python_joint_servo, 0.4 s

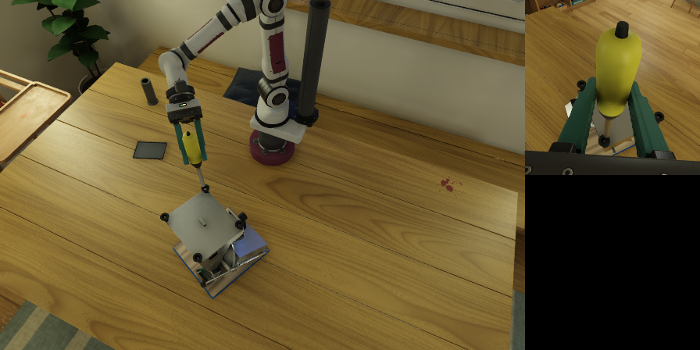R joints 42 -3 121 44 82 45, 372 -49 369, 68 56 -48, 63 -78 -1, 33. Camera 768 315 1054, -51 -23 -83, -41 91 -1
arm.servo_j([0.730, -0.049, 2.115, 0.763, 1.436, 0.781])
arm.gripper.move(0.033)

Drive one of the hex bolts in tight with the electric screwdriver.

arm.servo_j([0.725, -0.042, 2.128, 0.771, 1.442, 0.748])
arm.gripper.move(0.000)
